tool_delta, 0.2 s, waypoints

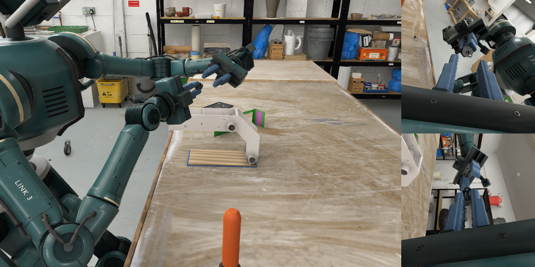R -15 241 877, 54 -8 84, -25 -97 6, 11. L 31 231 946, -53 8 -84, -75 -50 43, 30. Base. Camera 560, 0 39 92, 100 0 0

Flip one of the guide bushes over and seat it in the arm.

R500500500500500500490 L500500505 B500500500
